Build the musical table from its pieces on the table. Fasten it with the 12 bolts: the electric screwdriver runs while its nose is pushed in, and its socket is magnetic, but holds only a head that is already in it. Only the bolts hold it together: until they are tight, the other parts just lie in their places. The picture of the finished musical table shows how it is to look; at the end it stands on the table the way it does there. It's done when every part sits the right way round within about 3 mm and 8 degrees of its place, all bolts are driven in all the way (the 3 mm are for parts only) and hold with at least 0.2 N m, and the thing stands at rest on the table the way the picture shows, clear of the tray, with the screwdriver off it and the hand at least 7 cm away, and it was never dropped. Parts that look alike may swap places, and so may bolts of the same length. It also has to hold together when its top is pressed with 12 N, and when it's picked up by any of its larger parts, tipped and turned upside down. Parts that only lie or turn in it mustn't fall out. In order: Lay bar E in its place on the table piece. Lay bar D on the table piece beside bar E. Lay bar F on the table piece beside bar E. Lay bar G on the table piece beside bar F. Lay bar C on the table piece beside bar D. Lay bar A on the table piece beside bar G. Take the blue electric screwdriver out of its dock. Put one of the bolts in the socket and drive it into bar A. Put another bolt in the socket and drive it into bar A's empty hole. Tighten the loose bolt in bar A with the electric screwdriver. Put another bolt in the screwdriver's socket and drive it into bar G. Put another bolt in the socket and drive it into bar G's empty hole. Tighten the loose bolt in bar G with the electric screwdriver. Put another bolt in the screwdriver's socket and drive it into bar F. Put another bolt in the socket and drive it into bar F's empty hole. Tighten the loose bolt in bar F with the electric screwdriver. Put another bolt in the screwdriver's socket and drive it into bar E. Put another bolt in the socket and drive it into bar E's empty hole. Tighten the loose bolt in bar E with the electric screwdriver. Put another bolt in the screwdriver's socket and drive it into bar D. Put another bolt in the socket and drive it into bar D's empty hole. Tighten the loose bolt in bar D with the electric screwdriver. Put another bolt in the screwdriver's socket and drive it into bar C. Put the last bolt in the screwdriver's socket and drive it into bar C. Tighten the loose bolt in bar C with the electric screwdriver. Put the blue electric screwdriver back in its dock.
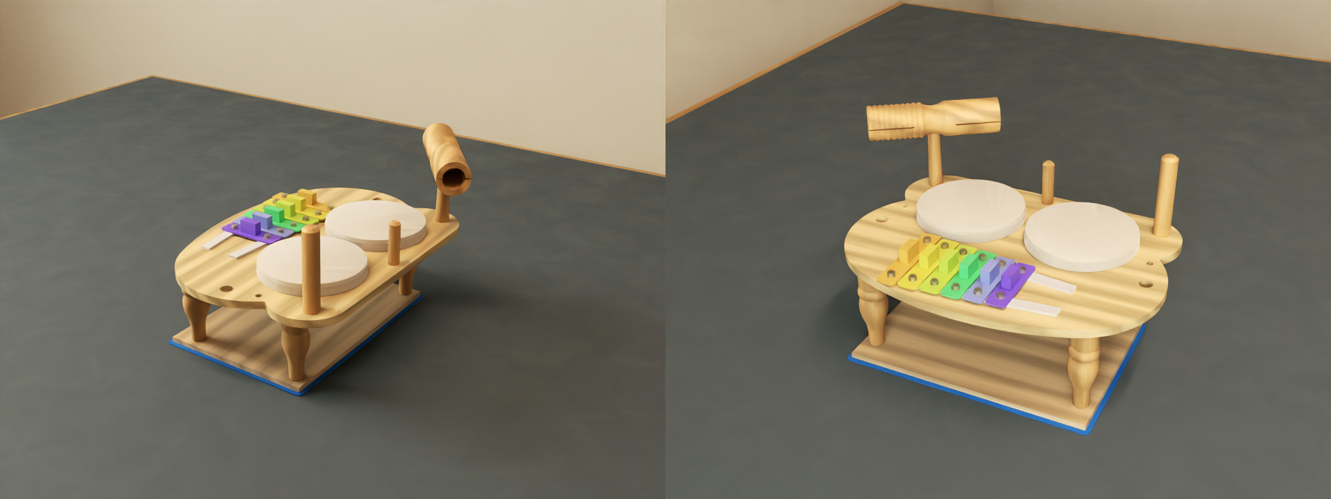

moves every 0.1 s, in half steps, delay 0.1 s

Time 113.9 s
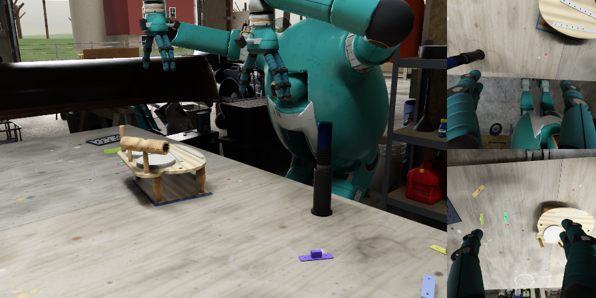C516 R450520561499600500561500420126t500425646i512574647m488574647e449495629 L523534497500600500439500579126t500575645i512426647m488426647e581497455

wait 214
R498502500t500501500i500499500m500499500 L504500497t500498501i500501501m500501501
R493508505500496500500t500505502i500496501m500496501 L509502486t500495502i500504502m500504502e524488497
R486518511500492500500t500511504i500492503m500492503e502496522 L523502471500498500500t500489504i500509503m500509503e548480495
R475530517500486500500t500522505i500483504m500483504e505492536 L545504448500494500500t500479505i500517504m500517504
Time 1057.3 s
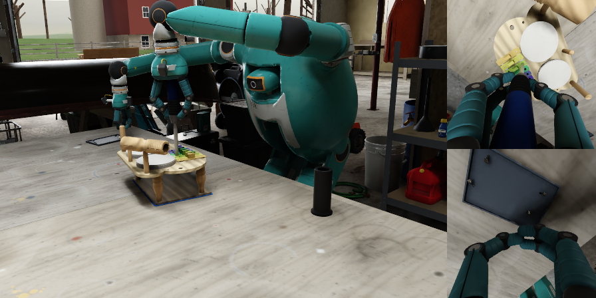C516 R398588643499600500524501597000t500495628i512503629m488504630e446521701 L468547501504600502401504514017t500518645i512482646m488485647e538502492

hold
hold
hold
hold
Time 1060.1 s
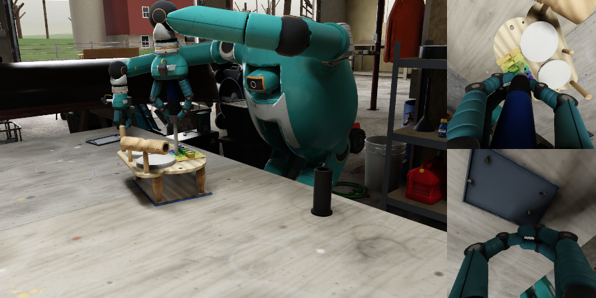C516 R398588643499600500524501597000t500495628i512503629m488504630e446521701 L468547501504600502401504514017t500518645i512482646m488485647e538502492

hold
hold
hold
hold
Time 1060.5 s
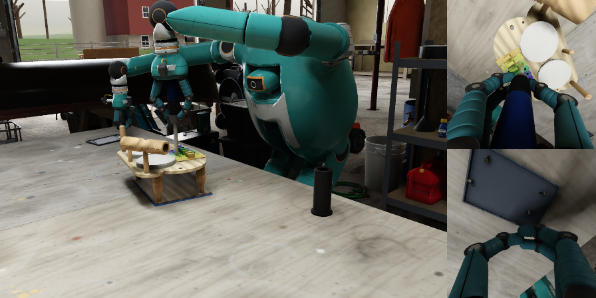C516 R398588643499600500524501597000t500495628i512503629m488504630e446521701 L468547501504600502401504514017t500518645i512482646m488485647e538502492

hold
hold
R502500502500498500500
R513502514502488498500t500499500i500502501m500501500
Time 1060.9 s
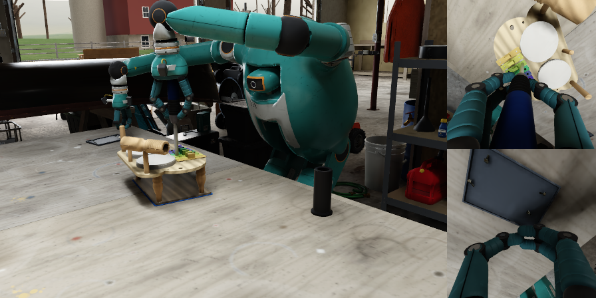C516 R399588644499600500522500597000t500495628i512503629m488504630e446521701 L468547501504600502401504514017t500518645i512482646m488485647e538502492

R521504524502480498500t500495501i500506501m500505501
R516502519500484500500t500493501i500508501m500507501
Rt500494501i500507501
Rm500504500 L500500500
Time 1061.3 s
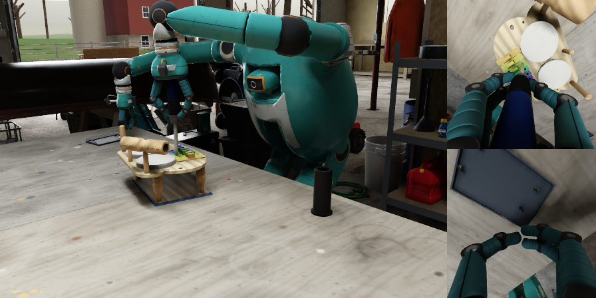C516 R402588647499600500513500599003t500489629i512509630m488510631e448518704 L468547501504600502401504514017t500518645i512482646m488485647e538502492

hold
hold
hold
hold
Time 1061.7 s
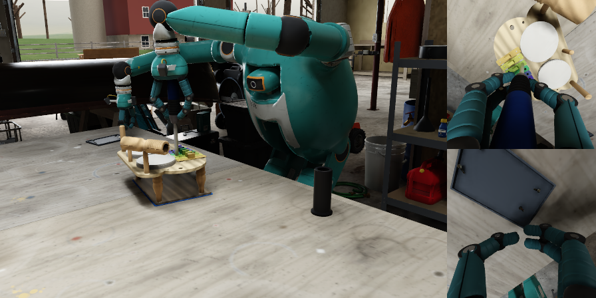C516 R402588647500600500514500599006t500488630i512511631m488511631e448518704 L468547501504600502401504514017t500518645i512482646m488485647e539502492

hold
hold
hold
hold
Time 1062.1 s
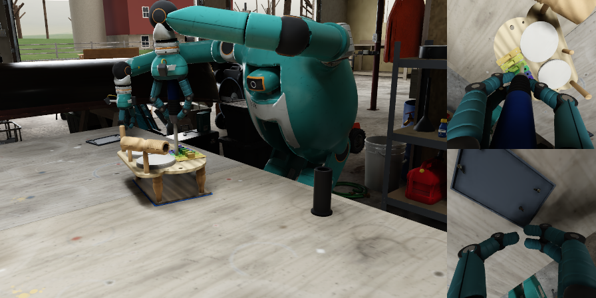C516 R402588647500600500514500599006t500488630i512511631m488511631e448518704 L468547501504600502401504514017t500518645i512482646m488485647e539502492

hold
hold
hold
hold
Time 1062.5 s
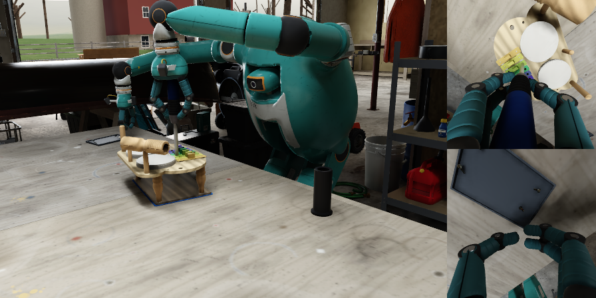C516 R402588647500600500514500599006t500488630i512511631m488511631e448518704 L468547501504600502401504514017t500518645i512482646m488485647e539502492

hold
hold
hold
hold
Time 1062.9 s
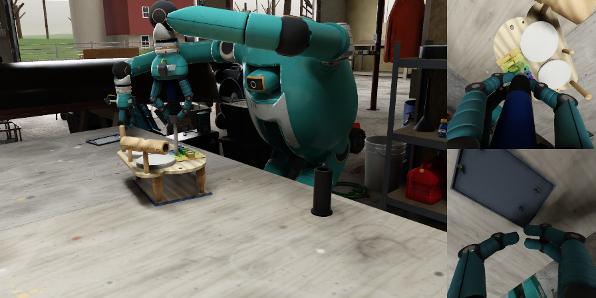C516 R402588647500600500514500599006t500488630i512511631m488511631e448518704 L468547501504600502401504514017t500518645i512482646m488485647e539502492

hold
hold
hold
hold
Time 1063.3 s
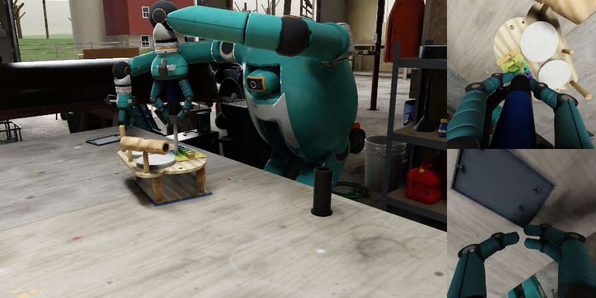C516 R402588647500600500514500599006t500488630i512511631m488511631e448518704 L468547501504600502401504514017t500518645i512482646m488485647e539502492

hold
hold
hold
hold
